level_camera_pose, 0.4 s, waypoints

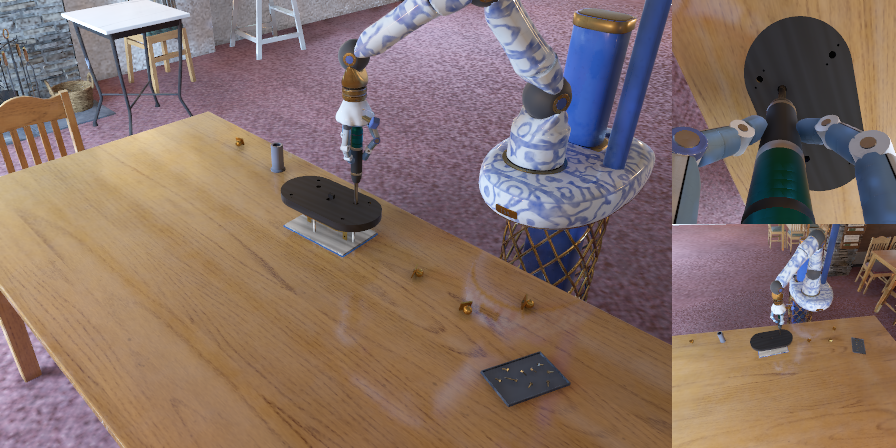R 48 693 1396, 3 100 -4, -100 3 0, 22, tips 0 -23 146, 15 10 146, -14 9 146. Base. Camera 933, 0 54 84, 100 0 0
R512673599503600496400503500022t500500500i500500500m500500500 B500500500

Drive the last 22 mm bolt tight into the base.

R512670599503600496400503500021t500531482i465479470m535478469
